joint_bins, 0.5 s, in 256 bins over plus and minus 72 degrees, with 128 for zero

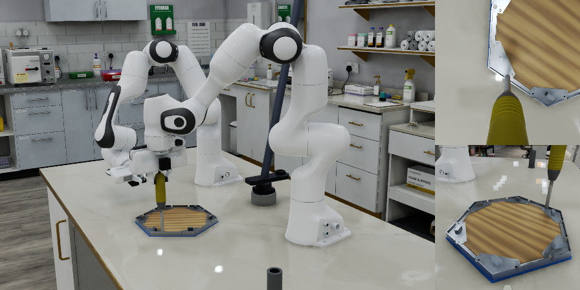R joints -29 26 24 141 64 71 18, 429 -213 105, -21 94 -26, 98 21 0, 2. L joints -50 8 81 139 -11 40 -45, 477 105 200, 0 -2 -100, -99 -11 0, 34. Camera 1062 1658 707, -45 -86 -23, -89 46 -2

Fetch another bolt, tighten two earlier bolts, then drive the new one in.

128 128 128 128 128 128 128 1 105 127 152 127 131 132 126 86
